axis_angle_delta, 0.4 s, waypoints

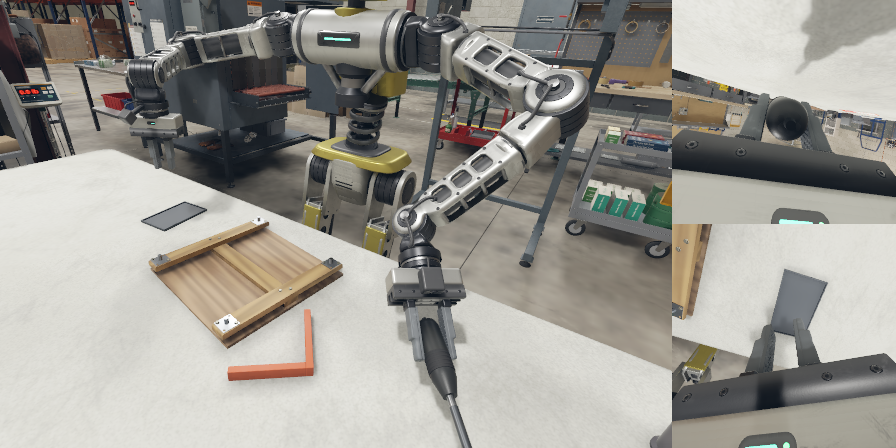R 410 -311 172, 0 0 -100, 58 -82 0, 24. L 480 448 84, 66 53 -53, -64 77 -2, 36. Base. Camera 857 522 481, -73 -49 -48, -58 82 4

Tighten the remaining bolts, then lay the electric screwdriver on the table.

right position: 0.0 0.0 0.0
left position: 0.5 0.8 -4.3; rotation: 0.80 -0.59 0.12 4.2; gripper: 2.5
base: 0.0 0.0 0.0
